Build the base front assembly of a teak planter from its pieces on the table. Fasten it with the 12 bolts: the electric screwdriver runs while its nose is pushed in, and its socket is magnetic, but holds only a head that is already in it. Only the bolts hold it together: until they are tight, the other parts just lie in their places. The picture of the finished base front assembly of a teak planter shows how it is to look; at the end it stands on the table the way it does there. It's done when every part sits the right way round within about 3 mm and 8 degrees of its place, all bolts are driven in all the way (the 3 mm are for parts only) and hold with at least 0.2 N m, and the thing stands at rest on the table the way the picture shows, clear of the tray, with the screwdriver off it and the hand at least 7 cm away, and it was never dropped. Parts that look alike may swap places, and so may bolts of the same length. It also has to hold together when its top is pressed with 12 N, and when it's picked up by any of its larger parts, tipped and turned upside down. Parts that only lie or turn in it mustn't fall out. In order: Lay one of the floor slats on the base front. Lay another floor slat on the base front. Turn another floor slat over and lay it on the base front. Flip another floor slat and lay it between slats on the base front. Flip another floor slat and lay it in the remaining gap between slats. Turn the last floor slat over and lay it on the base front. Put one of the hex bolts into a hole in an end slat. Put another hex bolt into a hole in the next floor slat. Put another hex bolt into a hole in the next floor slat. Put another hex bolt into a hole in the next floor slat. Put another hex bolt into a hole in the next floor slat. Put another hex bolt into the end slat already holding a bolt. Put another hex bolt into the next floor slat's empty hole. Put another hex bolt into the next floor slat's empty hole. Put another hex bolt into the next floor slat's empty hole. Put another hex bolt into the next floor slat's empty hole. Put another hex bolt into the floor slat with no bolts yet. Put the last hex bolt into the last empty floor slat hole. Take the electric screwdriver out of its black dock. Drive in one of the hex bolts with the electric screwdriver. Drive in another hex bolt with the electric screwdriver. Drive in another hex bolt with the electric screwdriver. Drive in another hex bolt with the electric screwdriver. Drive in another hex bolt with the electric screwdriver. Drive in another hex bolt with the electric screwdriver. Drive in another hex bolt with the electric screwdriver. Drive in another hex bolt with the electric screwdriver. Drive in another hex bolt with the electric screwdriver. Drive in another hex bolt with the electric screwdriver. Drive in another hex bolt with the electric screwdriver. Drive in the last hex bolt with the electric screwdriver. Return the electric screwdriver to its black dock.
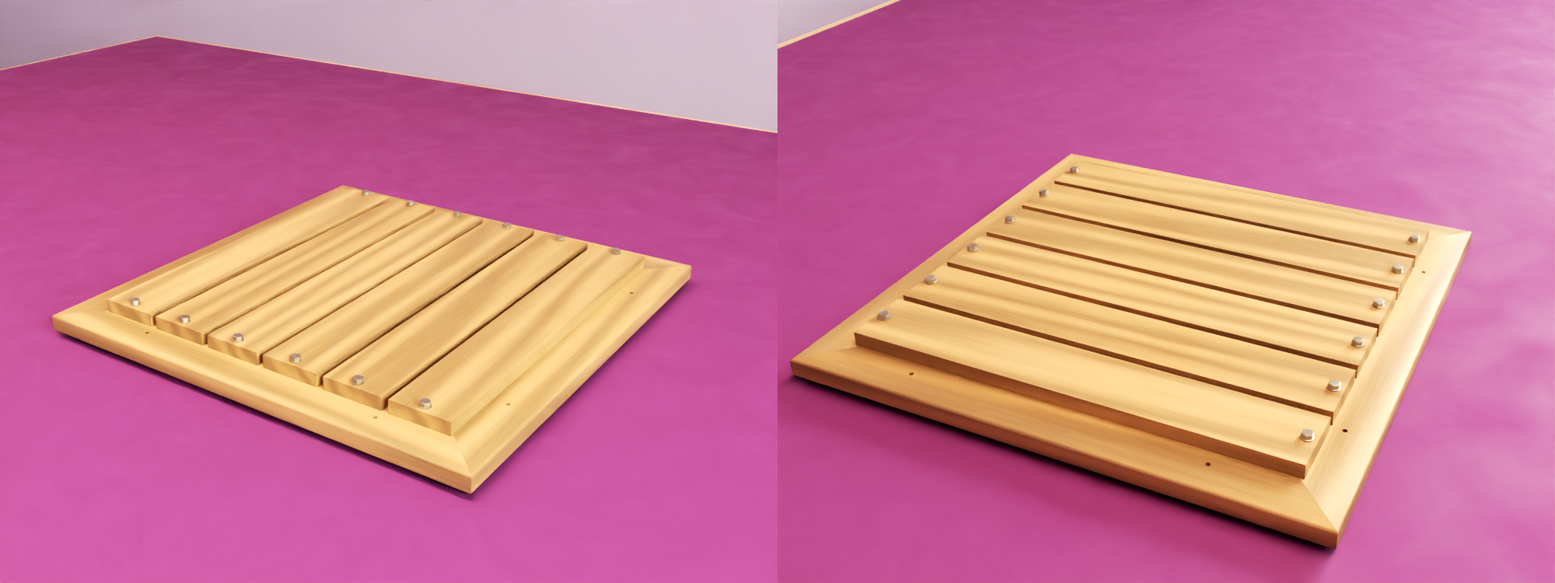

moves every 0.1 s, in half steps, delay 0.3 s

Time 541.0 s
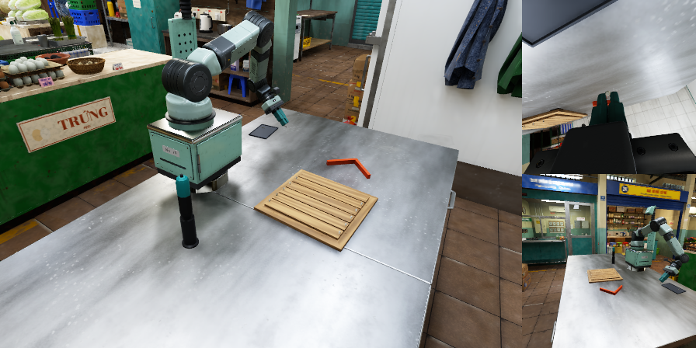C531 R534641591557572461564490576006e498537565

R541492414514514518500
R541492414514514518500
R544494414516514516500
R545496412517514514500
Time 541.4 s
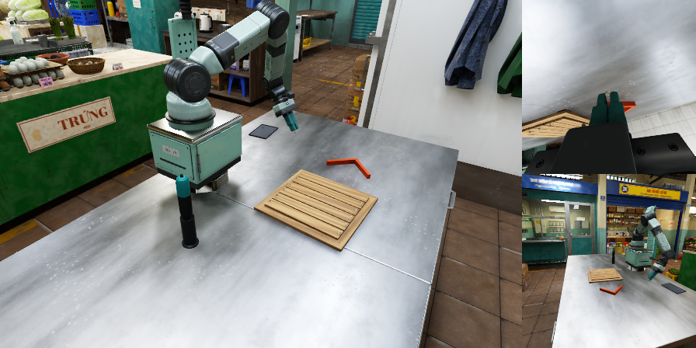C531 R544640572544583464573491568006e510527548

R546496408517516514500
R543496408517516514500
R541496411515514513500
R544496411516514512500
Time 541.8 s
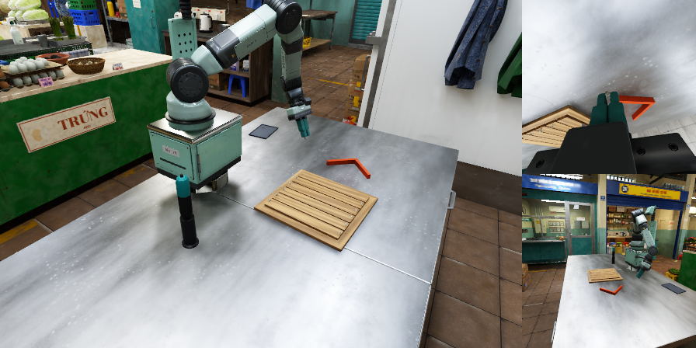C531 R553639553530591471581493559006e518520528

R545496409518514513500
R540498413518514513500
R539500410519514511500
R539500407520514509500
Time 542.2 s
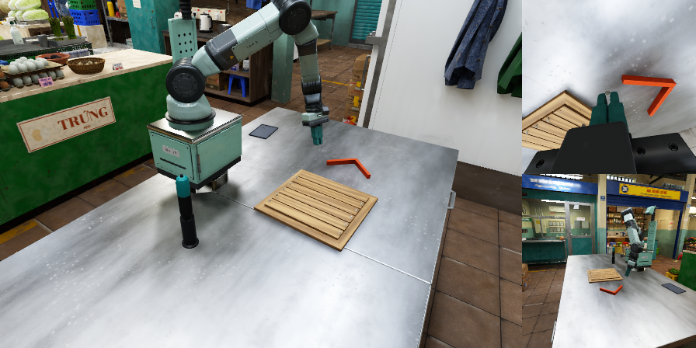C531 R563638533517596480587494548006e522517507

R539500407519514508500e498530388
R539504403519516508500
R540506406520516509500
R537508406521514508500
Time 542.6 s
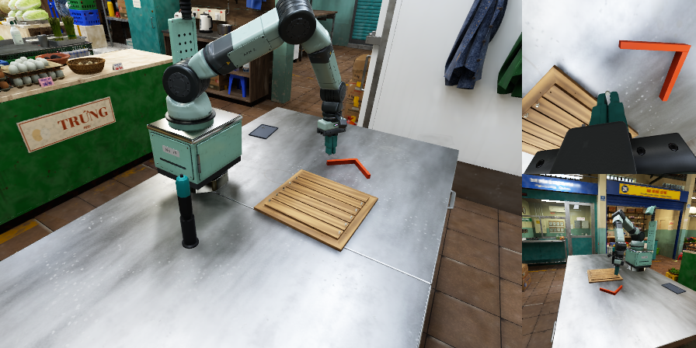C531 R572637513508599493592496538006e524520484

R536508405520514507500
R536510408520514507500
R538510412520516507500
R540512416521516505500
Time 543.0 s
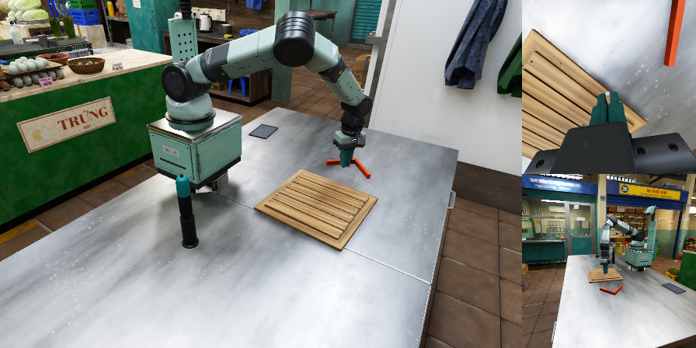C531 R580639492501600508596497527006e522529461

R540514423519514504500
R533516433519514504500
R524518449518512503500
R514520470512508501500
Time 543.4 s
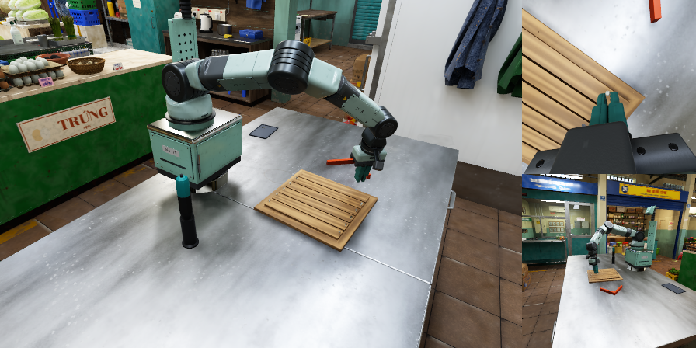C531 R589641473498597523599499515006e520543447

R504520483507506500500
R501512496504504501500
hold
R500500500
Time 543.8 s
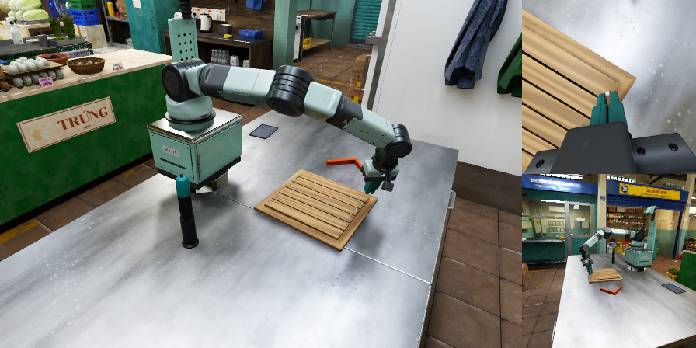C531 R593645463498594535600499507006e520557443

hold
R500500500
hold
hold
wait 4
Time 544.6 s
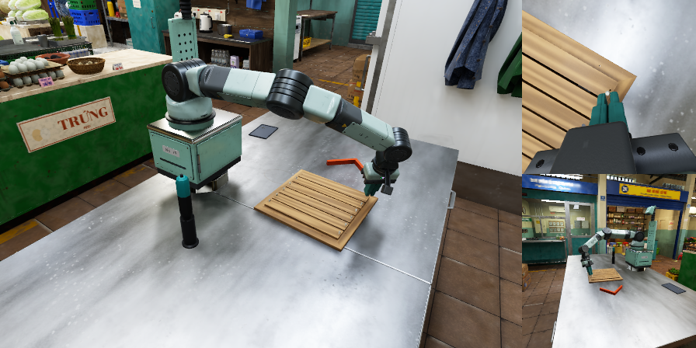C531 R593646463498593536600500506006e520559443

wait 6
R500502500
R503508500502500497500
R504514498503500495500
R502518497
R501520498
R500518500
R500514500
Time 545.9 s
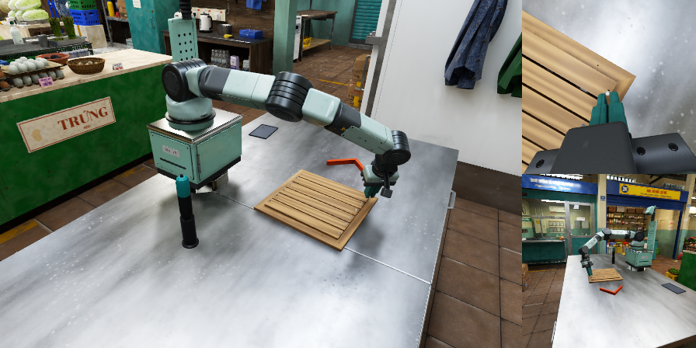C531 R594648463500593537600497506006e519560442

R500510500
R500506500
R500504500
R500504500
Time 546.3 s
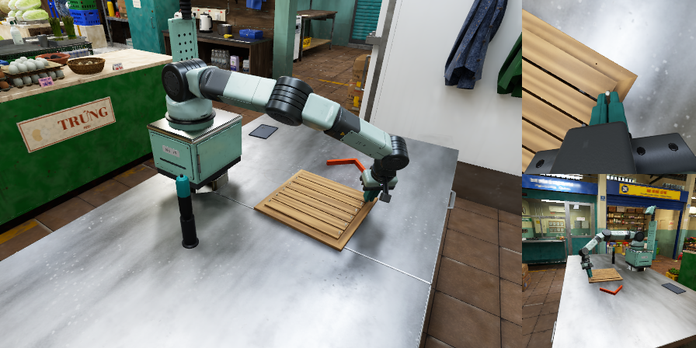C531 R594652463500593537600497506006e520563443

R500504500
R500504500
R500506500
R500506500
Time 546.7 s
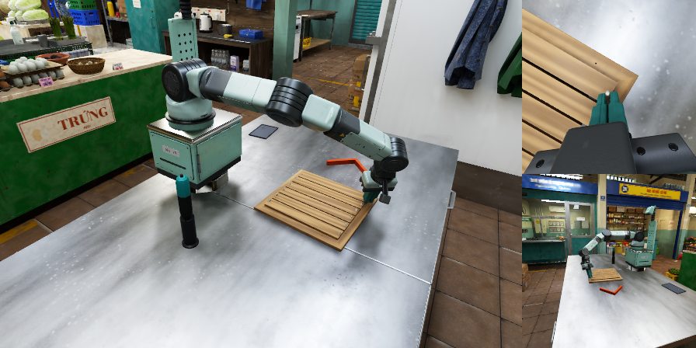C531 R594653463500593537600497506006e520564443

hold
hold
hold
hold
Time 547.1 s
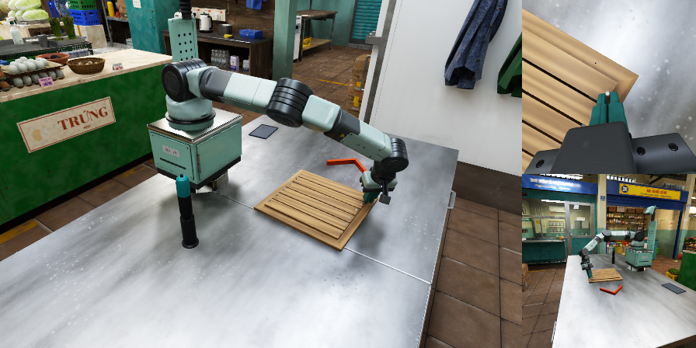C531 R594653462500593537600498506006e520564443

hold
hold
hold
hold
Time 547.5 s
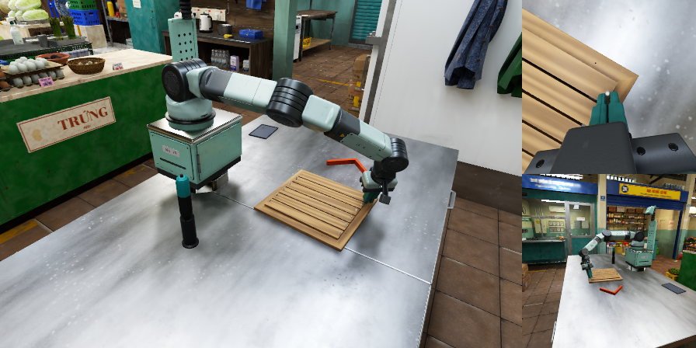C531 R594653462500593537600498506006e520564443

Re510480514
hold
hold
hold
hold
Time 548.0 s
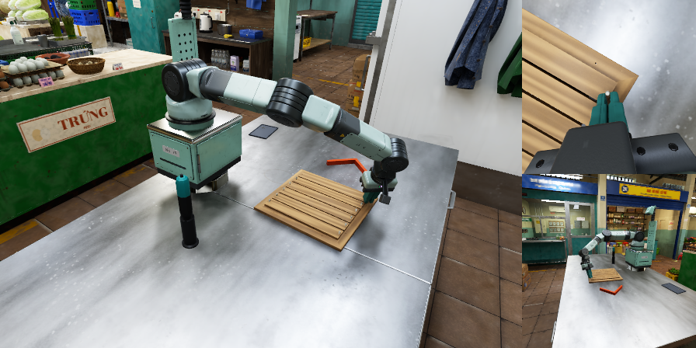C531 R594653462500593537600498506006e520564443

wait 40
R499502502
R499500502501500498514
R499498502501500498505
hold
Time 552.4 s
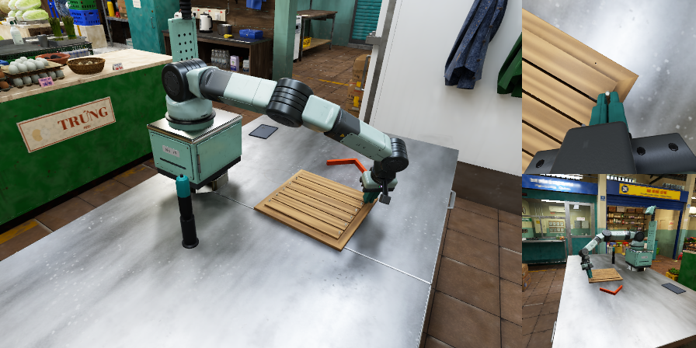C531 R594653462500593537600498506006e520564443

hold
hold
hold
hold
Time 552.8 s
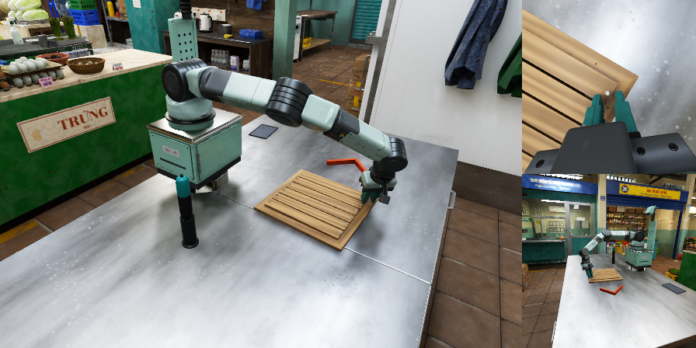C531 R594653463501593538600497506016e520563442

R501496498
R501488498
R502478501497498500500
R500468503493496500505
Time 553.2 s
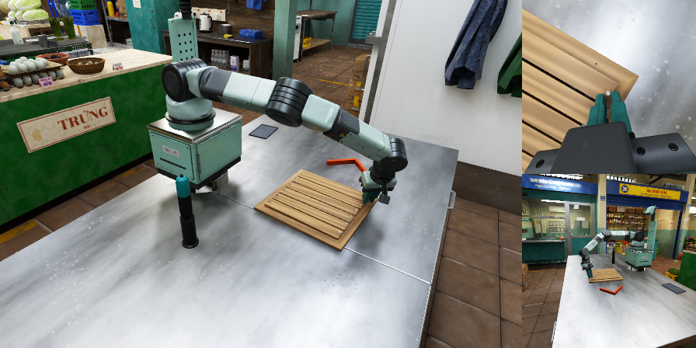C531 R594653463501593538600497506011e520563442

R492464519488492499500
R478462541484488498500
R465468563480484498500
R457478582477484498504
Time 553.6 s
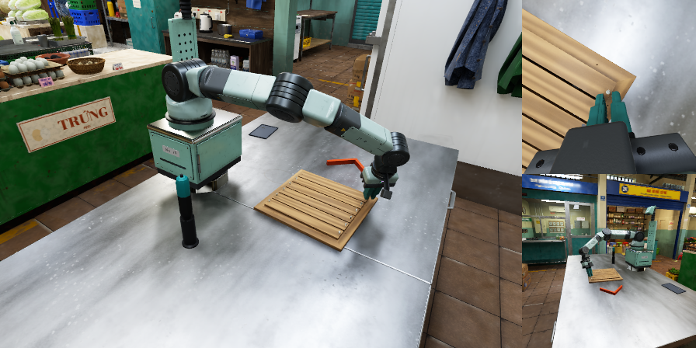C531 R594649463500593536600497507011e520559443

R455486588477484498500
R456490589478484497500
R454492585479484495500
R453490587479482495504
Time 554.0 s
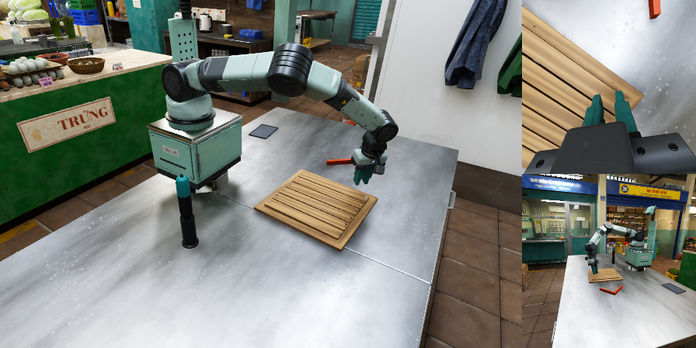C531 R587642476499598521598497518020e520542447

R451490586481484496500e509450580
R452494589480484493500
R464496565485488494500e505472565
R484498530494494498500e504498512
